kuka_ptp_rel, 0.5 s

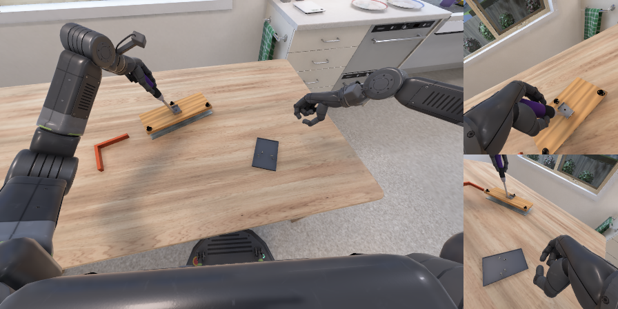R joints 112 71 -116 104 113 -41 -2, 482 -270 155, -13 28 -95, 87 49 2, 2, tips 17 35 106, 18 59 107, 6 43 74, -10 40 66, -22 39 60. L joints 65 35 -33 86 42 -85 40, 638 257 200, 6 -21 -98, -98 -20 -2, 23, tips 16 -28 123, 24 -65 125, 6 -66 125, -10 -41 57, -22 -42 51. Torso joints 242. Base. Head -3 53. Camera 109 -6 555, 53 -3 -85, -6 -100 0

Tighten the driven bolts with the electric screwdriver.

R: PTP_REL {A1 -0.01, A2 0.05, A3 0.00, A4 0.01, A5 0.02, A6 0.01, A7 -0.05}
R: GRIP(1.2)
L: PTP_REL {A1 -4.34, A2 3.40, A3 4.72, A4 2.88, A5 3.97, A6 4.05, A7 0.06}
L: GRIP(8.0)
